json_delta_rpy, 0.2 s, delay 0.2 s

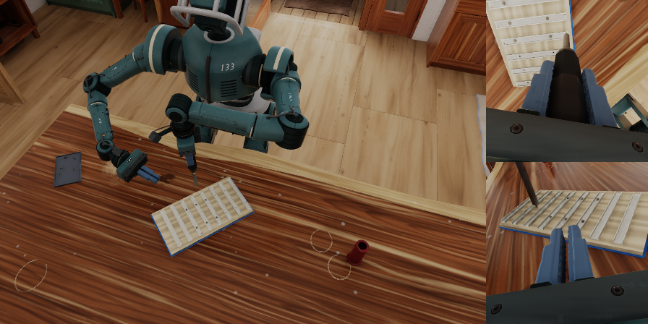R 432 -106 84, 17 97 -18, 99 -17 1, 5. L 402 31 225, 0 0 -100, -87 -50 0, 28. Base. Camera 978 407 1072, -57 -20 -80, -32 95 -1

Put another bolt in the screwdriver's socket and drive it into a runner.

{"right": {"grip": 0.07}, "left": {"position": {"x": -5.7, "y": 17.2, "z": -12.8}, "rotation": {"roll": -0.1, "pitch": -0.1, "yaw": 0.2}, "grip": 0.00}}
